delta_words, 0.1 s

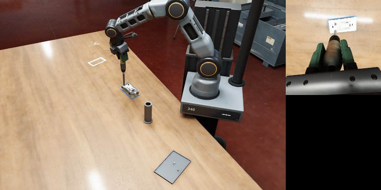R -112 708 1250, 20 96 17, 63 1 -77, 30. Base. Camera 934, 0 61 79, 100 0 0

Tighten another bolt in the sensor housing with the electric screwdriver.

R right 1 down 4 tipaway 0 close 30 B500500500
